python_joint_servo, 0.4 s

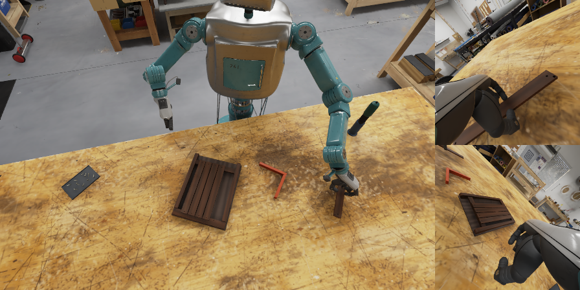R joints 30 45 -4 127 53 -94 13, 470 -291 172, 0 1 -100, 94 34 0, 21, tips 16 22 106, 17 72 108, 7 44 74. L joints 61 40 -50 61 22 -78 95, 629 479 26, 15 -4 -99, -25 -97 0, 13, tips 18 -28 106, 17 -67 108, 7 -45 63. Torso joints 253. Base. Camera 1054 33 961, -53 -11 -84, -15 99 -3
right.servo_j([0.528, 0.789, -0.065, 2.212, 0.928, -1.637, 0.228])
right.gripper.move(0.021)
right.move_thumb(0.016, 0.022, 0.106)
right.move_index(0.017, 0.072, 0.108)
right.move_middle(0.007, 0.044, 0.074)
left.servo_j([1.067, 0.703, -0.880, 1.058, 0.384, -1.353, 1.661])
left.gripper.move(0.013)
left.move_thumb(0.018, -0.028, 0.106)
left.move_index(0.017, -0.067, 0.108)
left.move_middle(0.007, -0.045, 0.063)
torso.move(0.253)
base.move(0.000, 0.000, 0.000)

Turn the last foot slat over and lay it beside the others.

right.servo_j([0.536, 0.782, -0.064, 2.210, 0.935, -1.644, 0.243])
left.servo_j([1.062, 0.714, -0.869, 1.087, 0.399, -1.366, 1.664])
left.gripper.move(0.000)
left.move_thumb(0.017, -0.034, 0.104)
left.move_index(0.018, -0.061, 0.105)
